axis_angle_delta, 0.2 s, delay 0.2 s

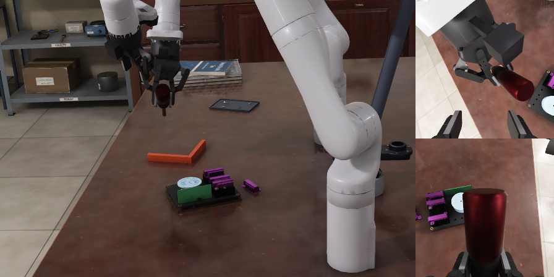R 497 -107 979, 4 49 -87, 99 11 11, 31. L 546 -36 1080, 0 -52 -86, -79 53 -32, 55. Camera 175 1571 1524, 12 -92 -36, -99 -10 -7

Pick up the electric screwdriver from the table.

right position: 5.0 -5.3 1.2; rotation: 0.87 0.39 -0.30 15.2; gripper: 2.2
left position: 1.3 -5.6 0.5; rotation: -0.47 0.45 0.76 8.8
